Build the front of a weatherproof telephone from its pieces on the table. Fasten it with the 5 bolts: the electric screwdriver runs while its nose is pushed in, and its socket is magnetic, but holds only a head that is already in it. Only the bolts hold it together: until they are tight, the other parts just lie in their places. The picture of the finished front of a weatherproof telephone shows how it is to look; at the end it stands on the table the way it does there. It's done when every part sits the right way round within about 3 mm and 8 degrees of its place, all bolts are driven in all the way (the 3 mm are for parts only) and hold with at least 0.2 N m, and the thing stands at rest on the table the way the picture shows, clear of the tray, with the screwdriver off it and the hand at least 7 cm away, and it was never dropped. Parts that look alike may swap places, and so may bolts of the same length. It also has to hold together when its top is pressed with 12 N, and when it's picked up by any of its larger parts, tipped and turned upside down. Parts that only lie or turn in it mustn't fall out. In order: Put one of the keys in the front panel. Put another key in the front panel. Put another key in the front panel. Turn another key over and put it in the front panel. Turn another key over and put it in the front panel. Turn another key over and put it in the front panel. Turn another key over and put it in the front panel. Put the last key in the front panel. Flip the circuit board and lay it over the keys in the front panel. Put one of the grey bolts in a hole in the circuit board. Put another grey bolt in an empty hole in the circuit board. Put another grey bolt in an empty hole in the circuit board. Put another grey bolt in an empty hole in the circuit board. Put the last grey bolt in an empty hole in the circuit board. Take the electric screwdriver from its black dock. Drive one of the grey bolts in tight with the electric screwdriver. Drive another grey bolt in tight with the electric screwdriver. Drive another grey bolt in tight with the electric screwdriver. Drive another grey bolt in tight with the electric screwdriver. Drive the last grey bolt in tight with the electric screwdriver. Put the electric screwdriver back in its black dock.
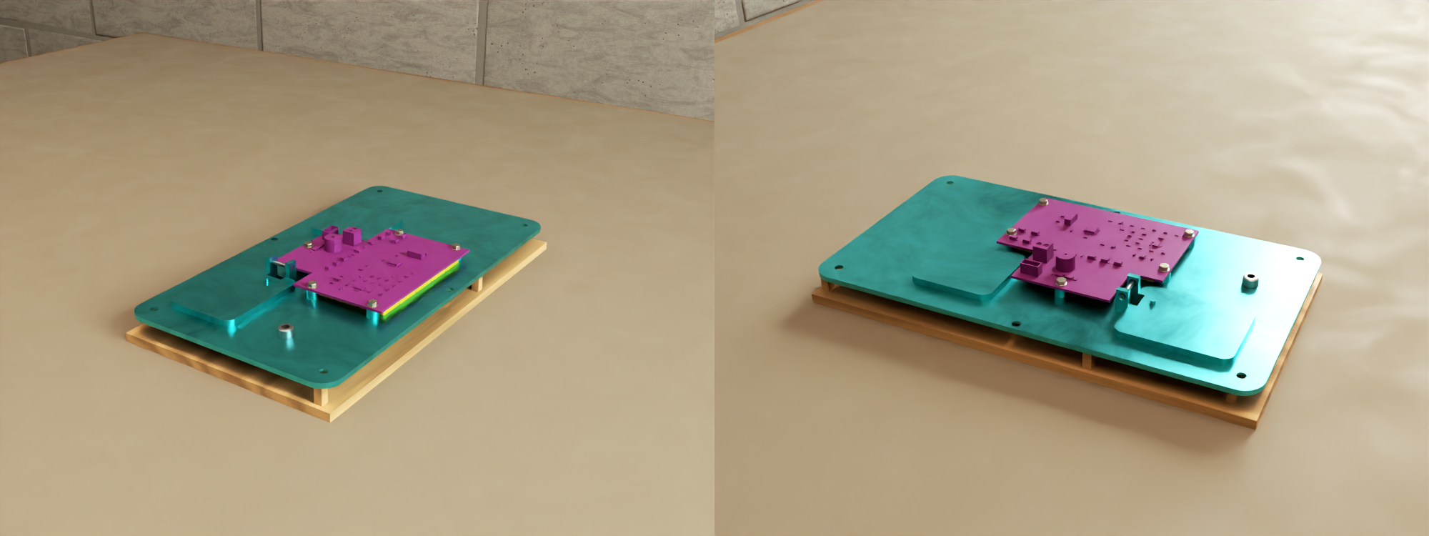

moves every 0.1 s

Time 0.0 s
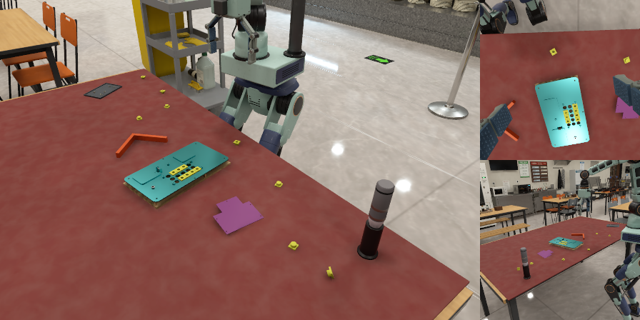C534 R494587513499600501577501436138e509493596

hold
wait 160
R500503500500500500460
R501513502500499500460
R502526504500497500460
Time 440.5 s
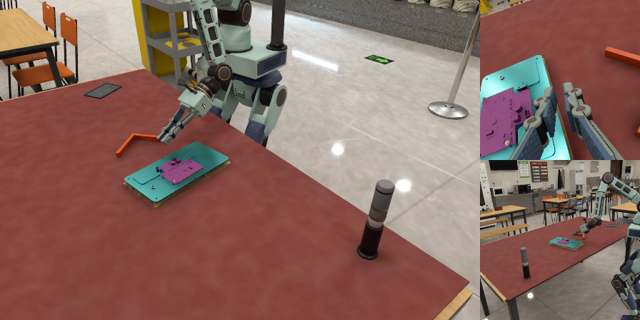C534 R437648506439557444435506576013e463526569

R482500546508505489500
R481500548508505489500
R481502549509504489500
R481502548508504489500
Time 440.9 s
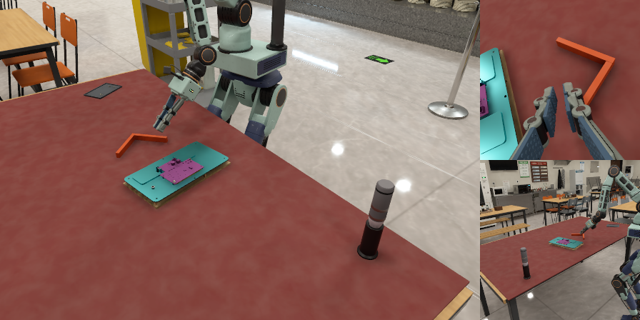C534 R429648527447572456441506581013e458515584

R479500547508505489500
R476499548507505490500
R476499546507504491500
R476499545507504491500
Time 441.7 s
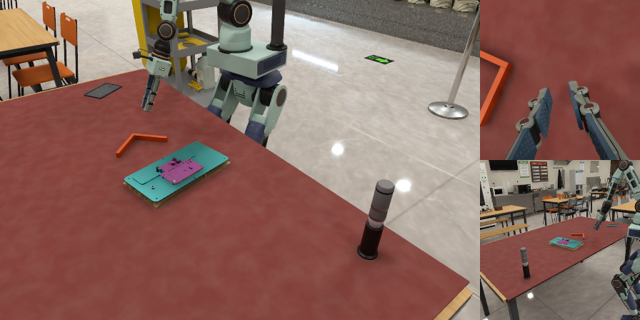C534 R409648567467591477454506589028e455504608

R472503543505505493500
R471503543504505493500
R470502544504505493500
R469500544504505494500e490506498
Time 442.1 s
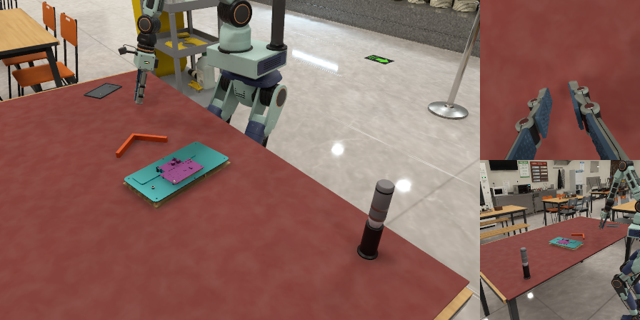C534 R396649586476596485461505592028e453505609

R469500541504505495500
R469501541503505495500
R469501540503505495500
R468500541502505496500
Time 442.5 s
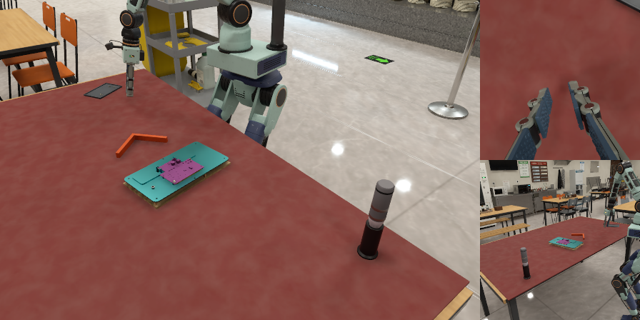C534 R382649605483598490468504595028e445509609

R467500540502505496500
R467501538502505496500e477516508
R467503536502505496500
R466503537502505496500
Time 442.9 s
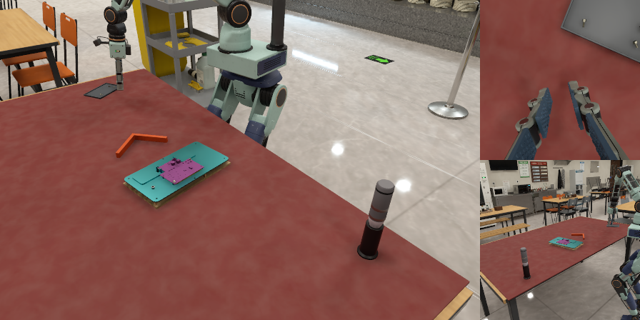C534 R368650622490599494476504597028e435516613

R465502539502505496500
R466502540502504496500
R466503540502504497500
R468505537502505497500
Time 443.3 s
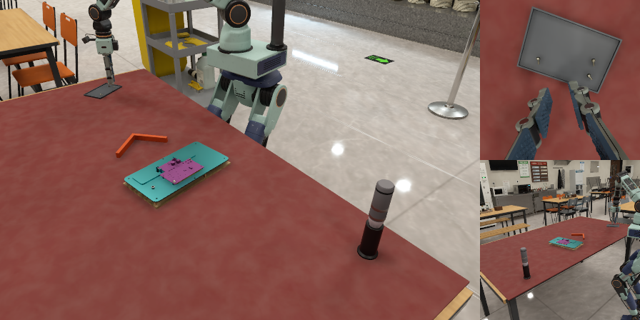C534 R353651639497600497483502598028e423528618

R469507535502505497500
R477512525501503498500
R488518513
R496516504
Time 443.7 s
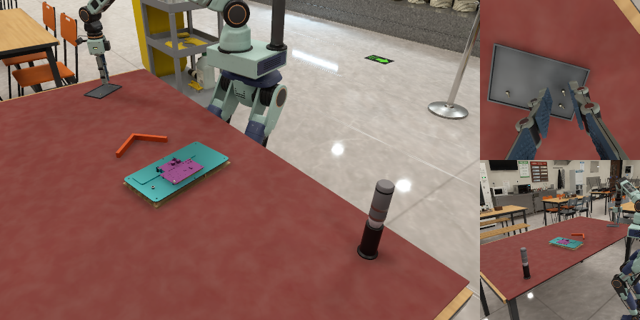C534 R343656650501600499488502599028e414541623

R499508501
R500501500500501500500
hold
hold
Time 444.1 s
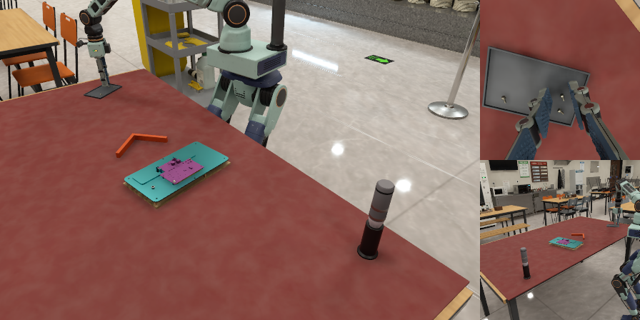C534 R343658651501600499489501599028e413542624

hold
hold
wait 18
R500500500500500500485
R501501500500499500500
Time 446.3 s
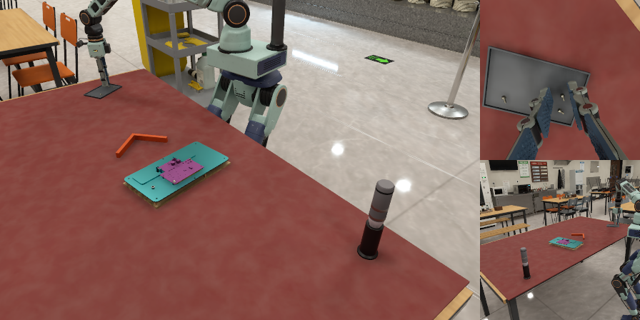C534 R343658651501600499488501599018e413542624

R501502500500498500500
R501502500500498500500
R501503500
R500504500500499501500
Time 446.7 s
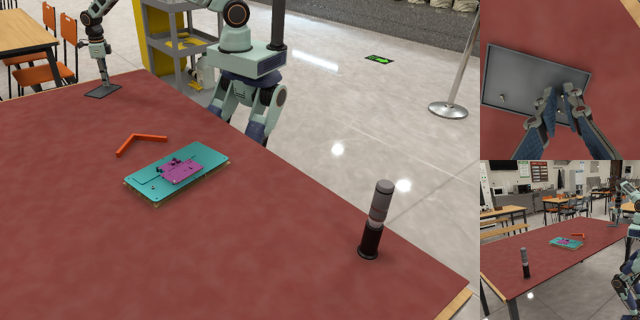C534 R343659650501600499486501599013e413542624

R500504500
R500503501500499500500
R500504501
R499504500
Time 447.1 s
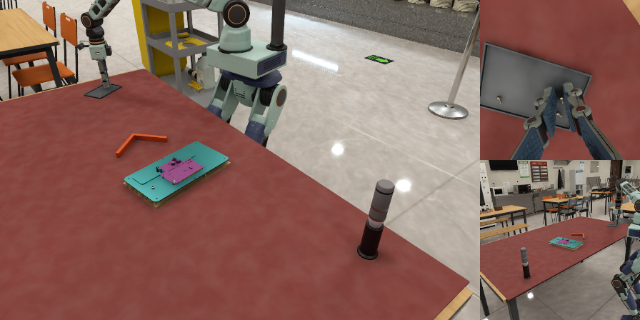C534 R343661651500600499485501599013e413543624

R499504499
R500503500
R500500500
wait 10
R500500500500500500487
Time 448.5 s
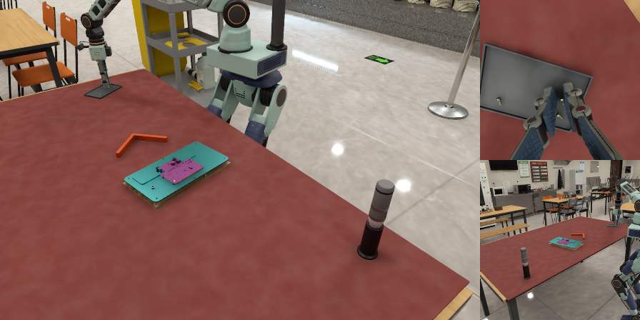C534 R343661651500600499485501599013e412544624

hold
hold
hold
hold
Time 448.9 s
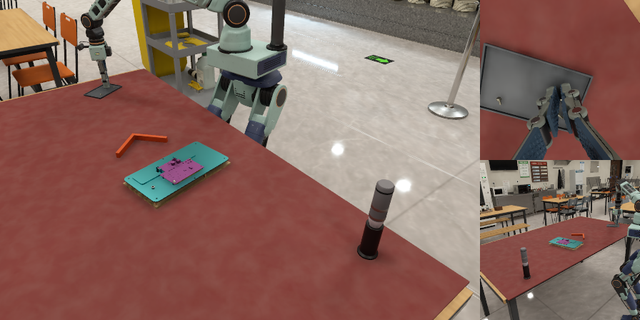C534 R343661651500600499485501599006e412544624

hold
hold
hold
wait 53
R501492499
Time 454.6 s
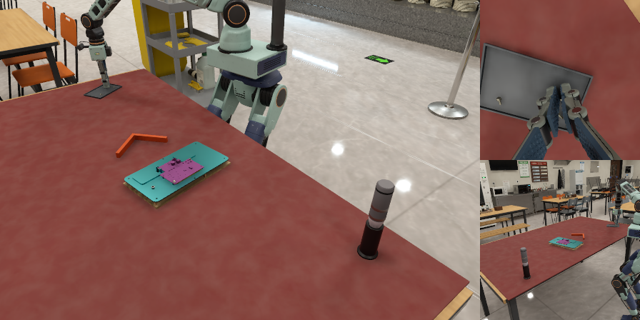C534 R343661651500600499485501599006e412544624

R502480497
R507473487500499501500
R513473474499498503500
R519480463498497504500
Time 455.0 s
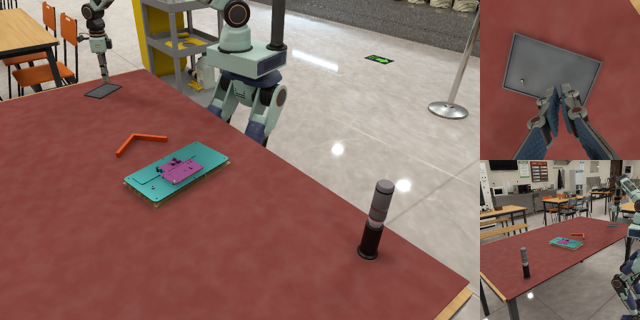C534 R347650643496600498483502598006e418534620

R523491458497497504500
R524497456497496504500
R524497457497496504500
R524497456497497504500
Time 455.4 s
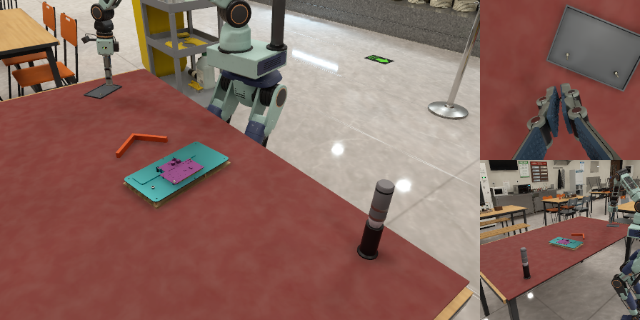C534 R358648623490599493477505597006e429522613

R525498455497497504500
R525499455497496504500
R526499455497496504500
R524500456497497504500
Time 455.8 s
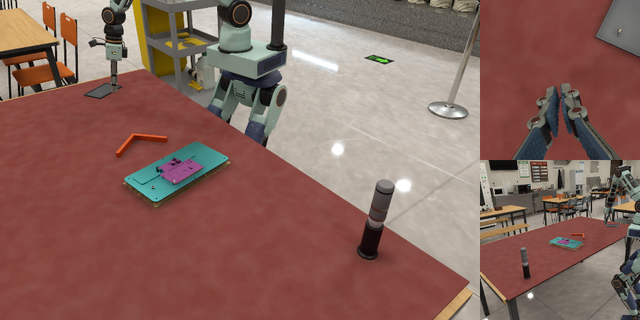C534 R369648604483598488472507596006e439514608

R524501456497496505500
R524500456497496505500e516489497
R524497456497497505500
R524497457496497506500
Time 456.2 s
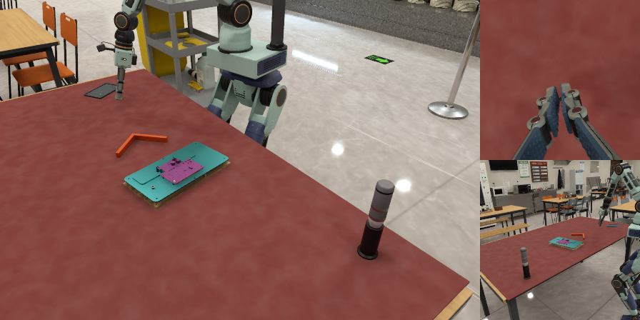C534 R380647584476595483466508594006e447510605

R525498457496497506500
R524498457496496507500
R524499455496496507500
R525499456496497508500
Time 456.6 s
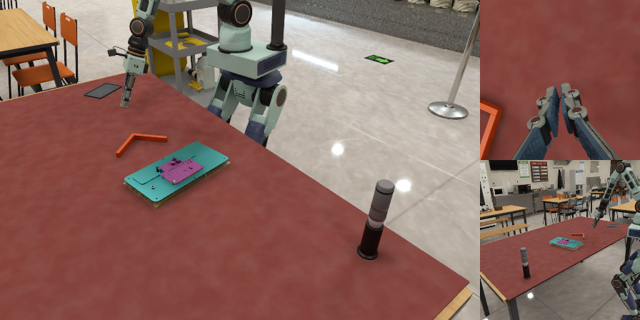C534 R390647565466591476461509591006e451507605

R526498456495497508500e499501501
R526497456495497508500e499503496
R525498455495497509500
R524498457495497509500
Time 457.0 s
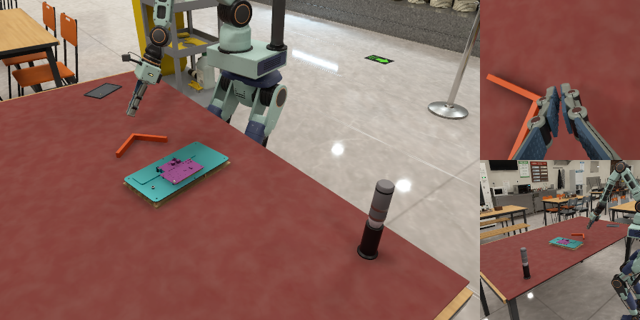C534 R402646546455584469455510589006e451508602

R523497456495497510500
R523498456495497510500
R523498456495497510500
R523497456494497511500
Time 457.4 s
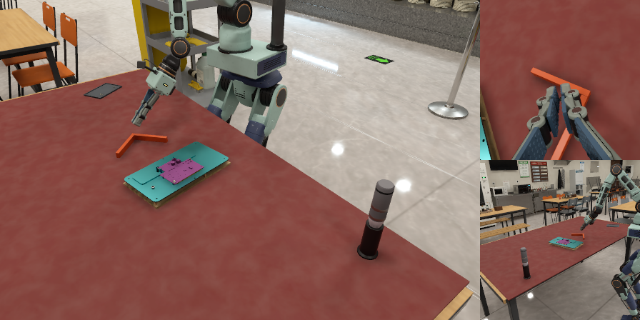C534 R412644526445573461450509586006e452513591

R525497456494497511500
R526497456494497512500
R526498455494498512500e518523461
R526499455494498512500
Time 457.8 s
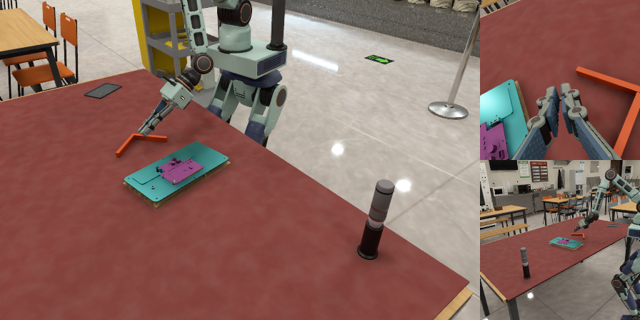C534 R423643506434559453446507584006e457522576

R526500456494497512500
R525501458494497512500
R525503458494497512500
R525503458494497512500
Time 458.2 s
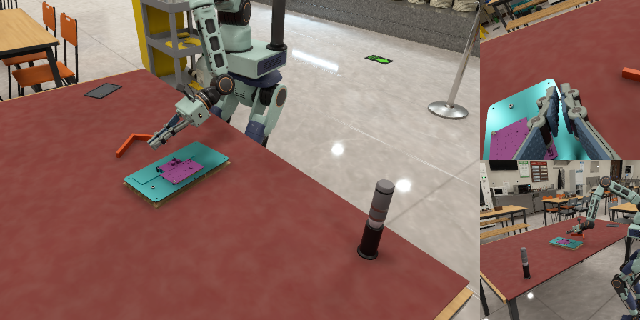C534 R435644487427542446442504581006e466535561

R524503458494497512500
R521506461494497511500
R517511466495497510500
R511515477497498507500
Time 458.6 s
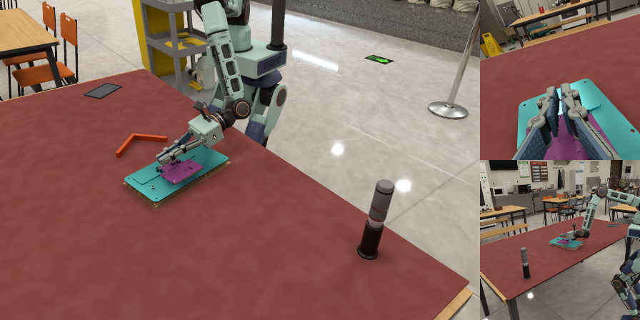C534 R443648471423525441439500579006e477552550

R505516490
R501512497
R500505499
hold
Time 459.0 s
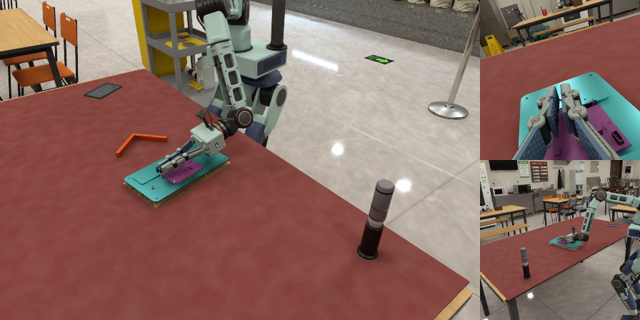C534 R444652470424524440438500579006e479559548

R500500501500500500500
hold
R500500500
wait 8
R499502499
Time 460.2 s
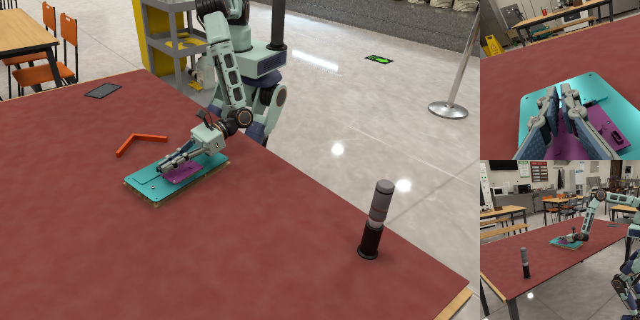C534 R444652470424524440438500579006e479559548

R499504499
R499505500
R500504500
R500503500
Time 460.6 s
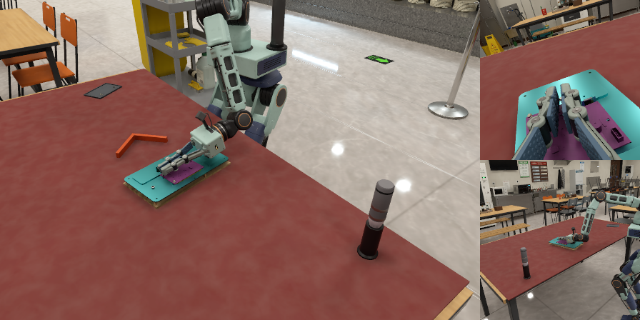C534 R444654470424524440438500579006e478560547

R500503499
R500503500
R500503500
hold
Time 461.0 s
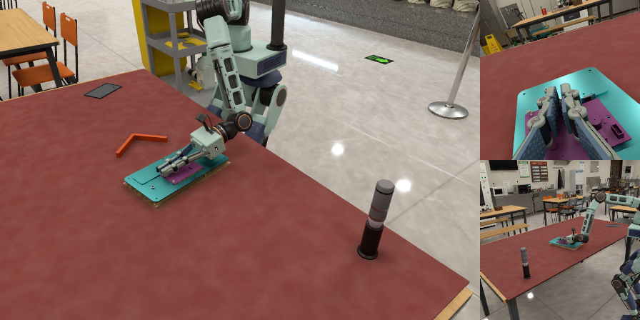C534 R444655470424524440438500579006e479562547

hold
hold
hold
hold
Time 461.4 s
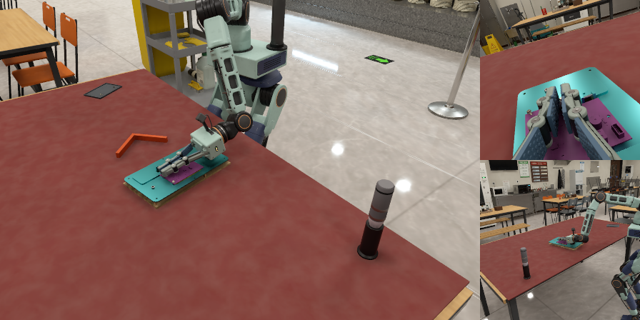C534 R444655470424524440438500579006e479562547

hold
hold
hold
hold
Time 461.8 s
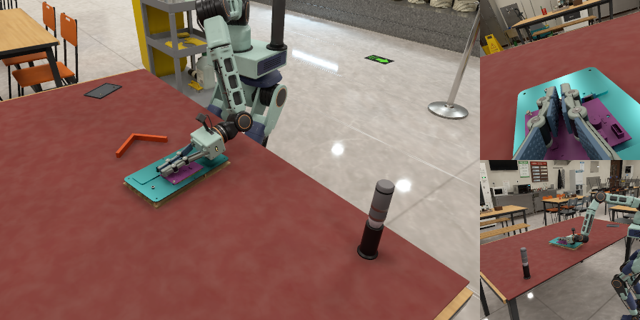C534 R444655470424524440438500579006e479562547

hold
R500501501
hold
hold
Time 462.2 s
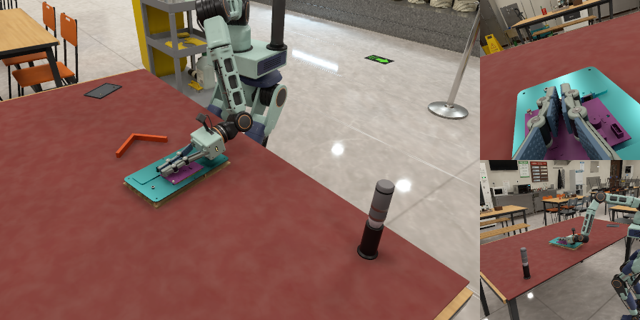C534 R444655470424524440438500579006e479562547

R501500500500500500515
R501500500500500500506
hold
hold
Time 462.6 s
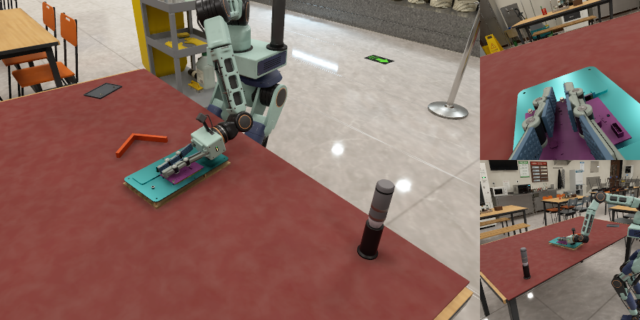C534 R444655470424524440438500579010e479562547

hold
R500496499
R500489499
R500486500
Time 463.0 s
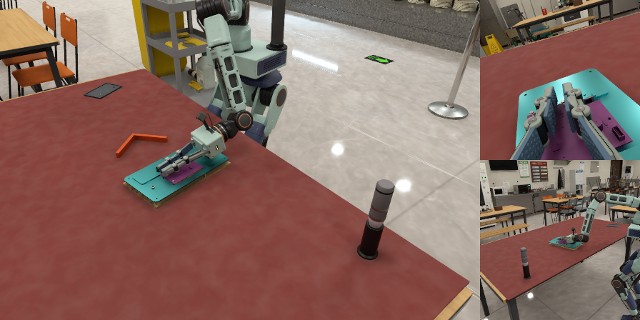C534 R444653470424524440438500579012e479560548

R500486500
R500491500
R500496499
hold
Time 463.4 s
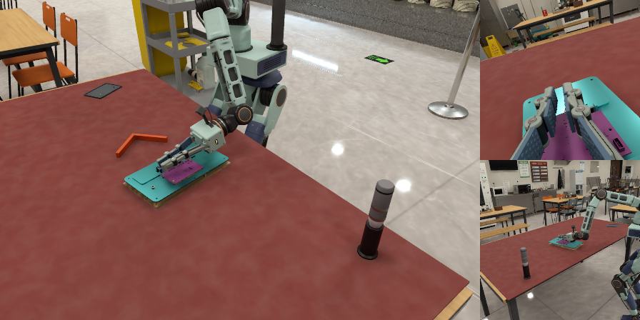C534 R444649470424524440438500579012e478556549

R500500500
hold
hold
hold
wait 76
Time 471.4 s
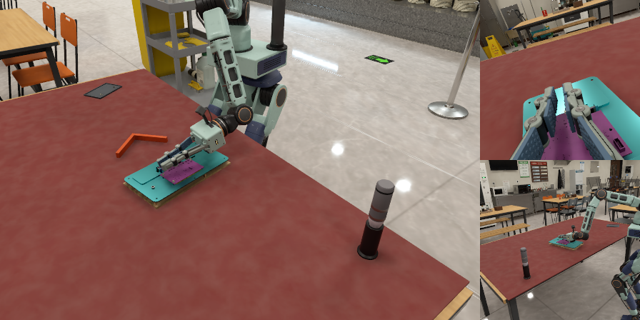C534 R444649470424524440438500579012e478556549

R496500508501500499500
R492501518503500496500
R485501530505500492500
R479501539507500490500
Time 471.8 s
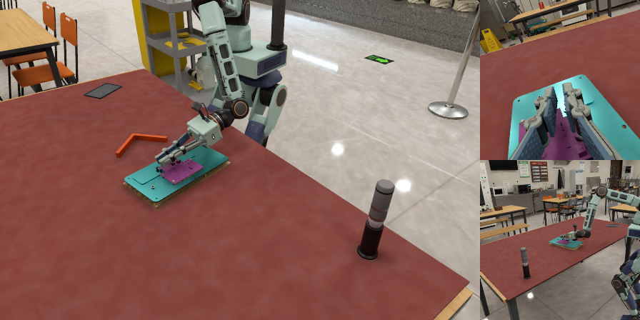C534 R441649477425531441438501579012e474550552

R475500543508501489500
R476498543508501489500e477462528
R476497542508500489500
R474498542509500488500
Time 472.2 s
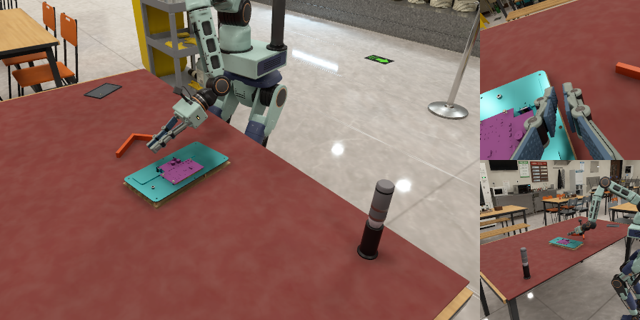C534 R430649496432549446438502579012e463534564

R474500542509501488500
R476500543508501489500
R476499543508500489500
R474499544509501489500
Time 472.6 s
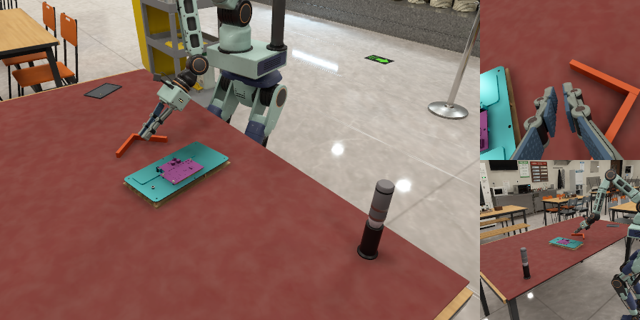C534 R419648515442567453439502579012e454521580

R476500542508501489500
R479501542508500490500
R478501543507500490500
R477501543507501490500
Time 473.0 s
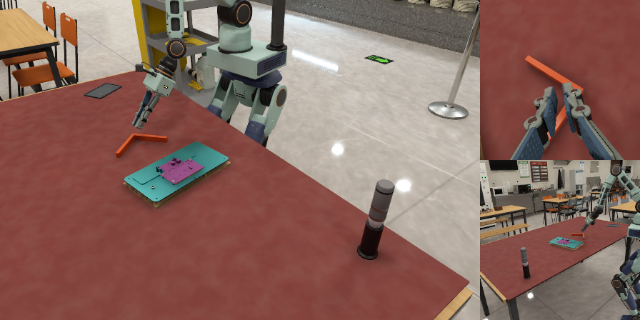C534 R409649533453580462440503580012e450513594

R474500544507501491500
R474499543507500491516
R476499544506500492500
R478499545506501492500
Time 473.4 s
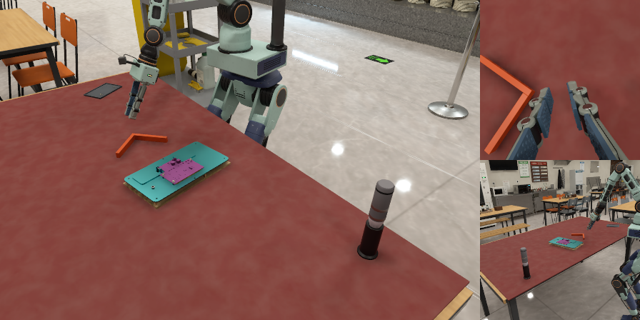C534 R398648553465589470440503580029e449509604

R478501546506501493500
R477503545506500493500
R476503545506500493500e492503505
R477501542505501494500
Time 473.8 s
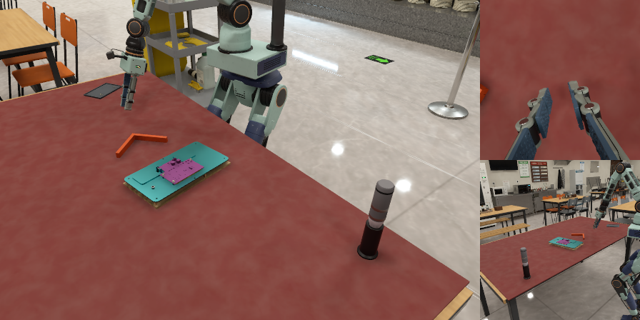C534 R388649573475594478441503581028e448508607

R478500543505501495500
R479501541504501495500
R479502543504501495500
R479502545504500495500
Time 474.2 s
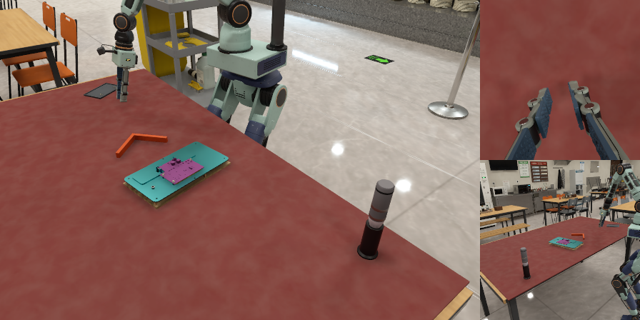C534 R378649591483597484442503582028e442511611

R479501545504500496500
R479500544504501496500
R479501544504501496500
R478501544503501496500
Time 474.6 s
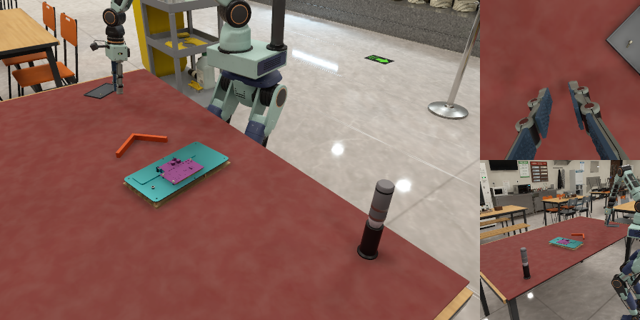C534 R369650611490599490443502582028e436515615

R477502545503500496500
R477502547504500497500
R477502545504501497500
R478502544503501497500
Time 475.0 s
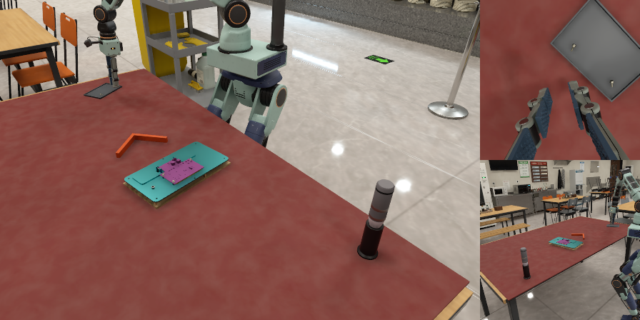C534 R359650631496600495444502583028e427522621

R478506541503500497500
R479510537503500497500
R485514525502500498500
R492517513
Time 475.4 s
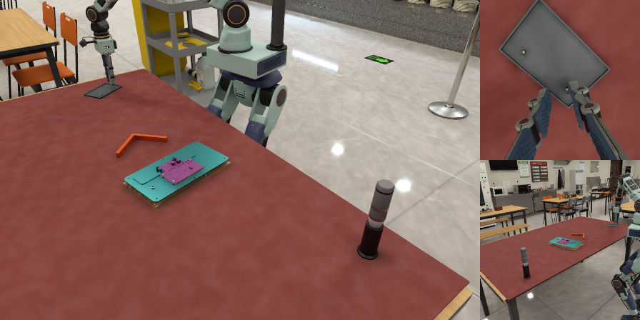C534 R350654647501600498444502583028e419532626

R497512504501500500500
R499505500
hold
hold
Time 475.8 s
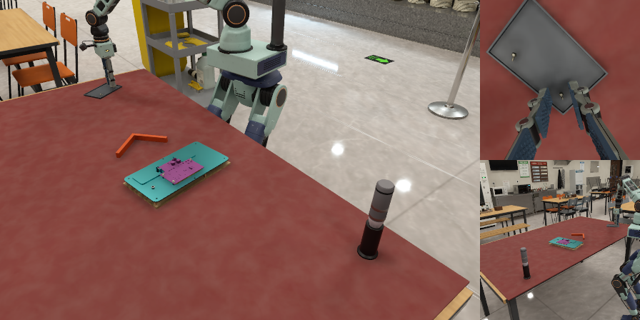C534 R350658648501600499444501583028e417535627

hold
hold
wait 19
R500501500500501500485
R499502500
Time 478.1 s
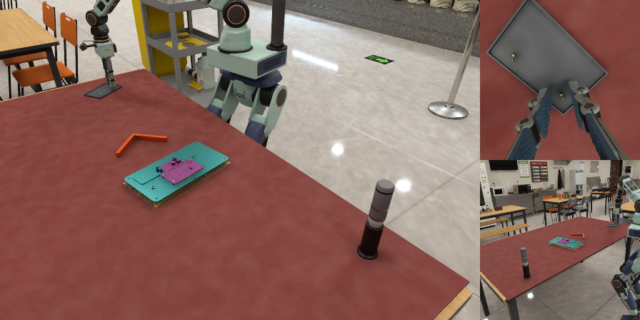C534 R350658648501600499444501583022e417535626

R499504500500501500500
R499504500
R499505500
R499505499
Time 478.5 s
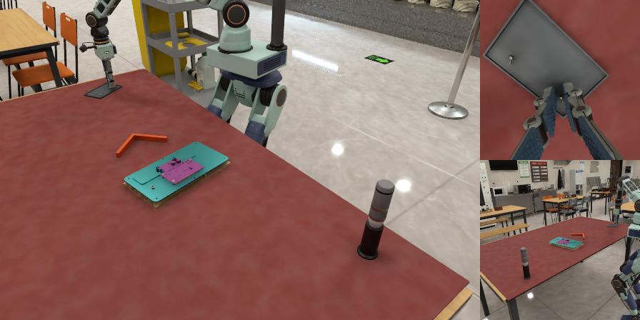C534 R349660648501600499445501583013e416536626

R500505499
R500504500
R500504500
R500504500
